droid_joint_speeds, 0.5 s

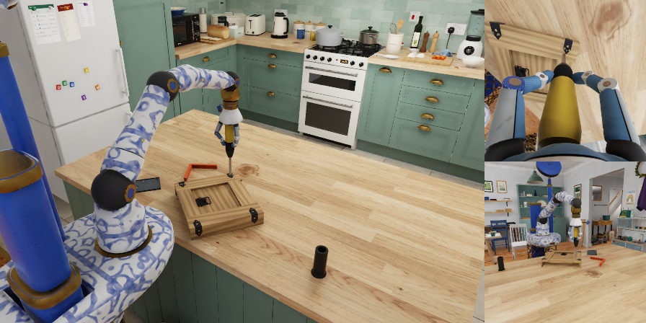R joints -16 48 -22 61 17 74 50, 644 53 224, -1 -1 -100, 60 -80 0, 29, tips 0 -28 146, 17 10 145, -16 10 146. Torso joints 535. Base. Camera -387 -743 868, 71 51 -49, 58 -81 0

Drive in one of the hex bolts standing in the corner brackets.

[-0.02, 0.05, 0.01, -0.07, 0.01, 0.02, 0.04, 0.90, 0.000, 0.000, 0.000, 0.000, 0.000, 0.000, 0.000, 0.000, 0.000, 0.000, 0.000, 0.000, 0.000]
